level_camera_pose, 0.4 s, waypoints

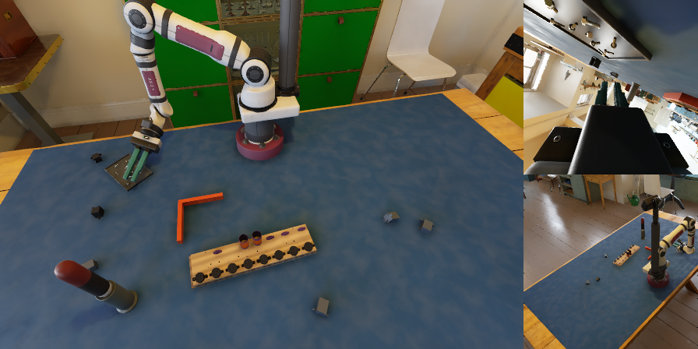R -416 558 468, -28 35 -89, 93 33 -16, 11. Camera 614, -2 77 64, 100 3 0
R396640367472535411593533484011

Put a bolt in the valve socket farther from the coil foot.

R392642377447536423584513448011
